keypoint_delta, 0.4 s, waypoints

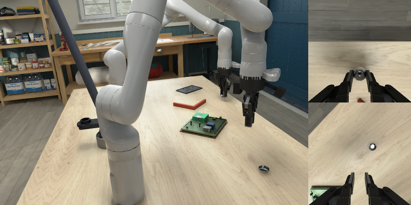R 289 354 759, 0 100 0, -52 0 -85, 25. L 356 457 1341, 0 100 0, 16 0 -99, 30. Camera 1265, -2 34 94, 100 7 0

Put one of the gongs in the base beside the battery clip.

R500500500 L414441373494500508503501490
